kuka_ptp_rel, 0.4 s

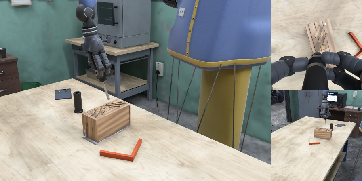R joints 112 15 -113 109 -61 23 88, 638 83 245, -16 10 -98, -10 99 11, 16, tips 0 -24 159, 15 16 158, -15 13 160. Torso joints 717. Base. Camera 939 1100 593, -39 -85 -37, -91 41 0

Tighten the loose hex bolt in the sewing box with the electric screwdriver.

PTP_REL {A1 1.28, A2 -0.18, A3 -0.54, A4 3.26, A5 1.92, A6 -2.95, A7 -13.19}
GRIP(0.3)
